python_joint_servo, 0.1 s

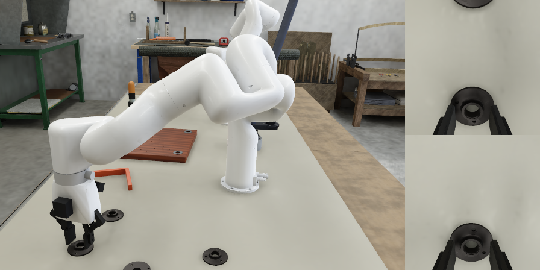R joints 24 -26 -104 145 -45 38 -132, 159 -696 39, 0 0 -100, -100 0 0, 42. L joints 84 -52 -116 109 -57 59 -110, 464 683 38, 0 0 -100, -97 26 0, 42. Camera 164 1414 565, 2 -94 -34, -100 -3 2
right.servo_j([0.426, -0.462, -1.807, 2.531, -0.789, 0.658, -2.306])
right.gripper.move(0.042)
left.servo_j([1.471, -0.916, -2.019, 1.894, -0.993, 1.027, -1.928])
left.gripper.move(0.042)

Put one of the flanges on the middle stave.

right.servo_j([0.425, -0.461, -1.806, 2.531, -0.789, 0.658, -2.306])
left.servo_j([1.475, -0.918, -2.028, 1.903, -1.008, 1.014, -1.914])
